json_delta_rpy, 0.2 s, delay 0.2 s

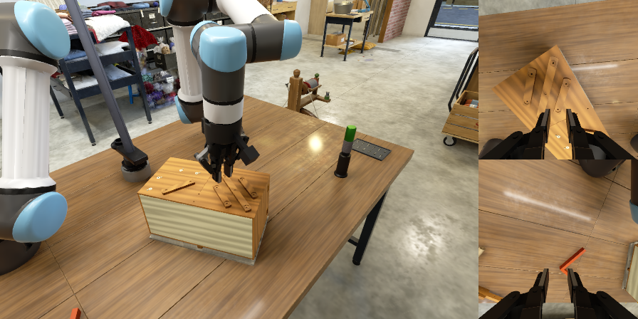R 350 -503 206, 12 21 -97, -27 95 17, 29. L 475 17 249, -13 3 -99, -9 -100 -2, 24. Camera 854 -306 619, -58 58 -57, 72 70 -3

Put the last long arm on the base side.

{"right": {"position": {"x": -13.5, "y": -36.4, "z": -12.3}, "rotation": {"roll": -2.2, "pitch": -0.2, "yaw": 2.2}}, "left": {"position": {"x": -6.9, "y": -17.5, "z": 9.4}, "rotation": {"roll": 2.3, "pitch": 5.2, "yaw": 10.6}}}
